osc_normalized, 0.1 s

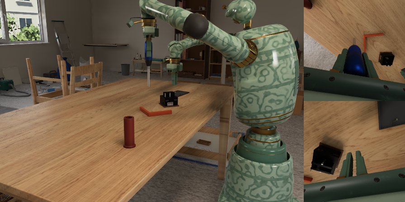R 533 -39 111, 0 0 -100, -18 -98 0, 9. L 497 388 321, 0 1 -100, 50 -87 0, 34. Base. Camera -71 1533 427, 42 -87 -25, -90 -43 0

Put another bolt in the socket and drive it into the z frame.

[0.010, -0.121, -0.020, 0.002, -0.002, -0.263, 0.83, 0.000, 0.000, 0.000, 0.000, 0.000, 0.000, 1.00, 0.000, 0.000, 0.000]
